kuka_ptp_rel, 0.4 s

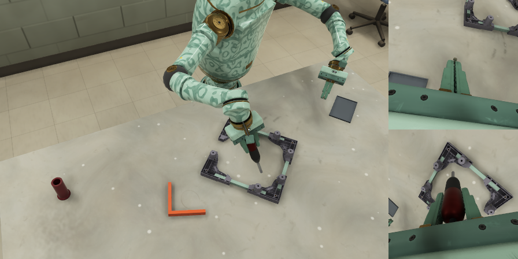R joints 71 81 -39 80 132 -113 -118, 495 -554 227, 27 21 -94, -41 -86 -31, 32. L joints 78 31 -79 93 106 -48 162, 554 -24 102, 14 -78 -61, -98 -18 1, 2. Torso joints 235. Base. Camera 774 -1205 1086, -41 52 -75, 78 63 0

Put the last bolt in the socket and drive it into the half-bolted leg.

R: PTP_REL {A1 6.10, A2 -6.43, A3 -2.10, A4 7.40, A5 5.25, A6 -9.18, A7 14.30}
R: GRIP(0.0)
L: PTP_REL {A1 0.00, A2 0.03, A3 0.00, A4 0.07, A5 -0.04, A6 0.01, A7 0.04}
L: GRIP(0.0)
